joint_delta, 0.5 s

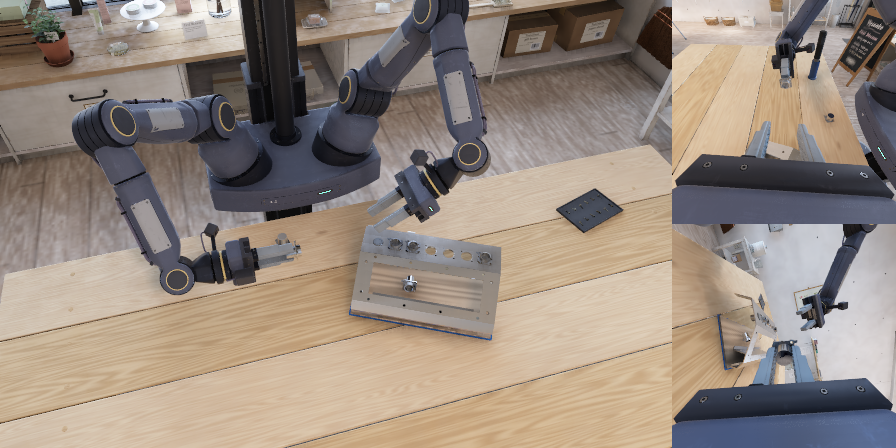R joints 26 47 12 98 58 77 -43, 469 -93 181, 0 100 -1, 16 1 99, 22. L joints 0 27 -8 96 44 70 59, 473 99 236, 0 -84 -54, -100 4 -5, 38. Torso joints 455. Base. Camera 1206 -183 1092, -64 17 -75, 26 96 -1

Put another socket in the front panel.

R503651615499612525313478 L501529534530587476490500 B500500500
